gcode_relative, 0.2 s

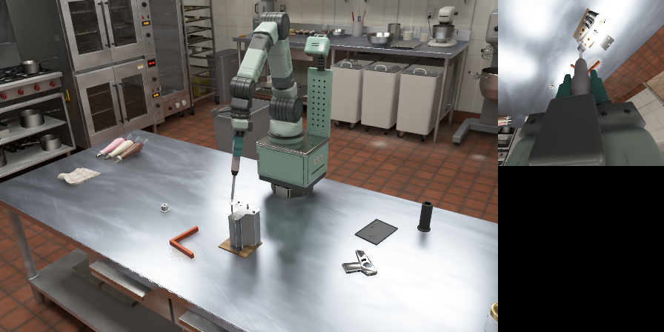R 421 21 348, 17 -5 -98, 72 69 9, 35. Camera 1507 891 947, -72 -54 -43, -59 81 -4

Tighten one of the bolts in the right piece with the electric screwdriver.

G91 G1 X0.4 Y0.9 Z-1.0 A0.0 B0.0 C0.0 S0.2
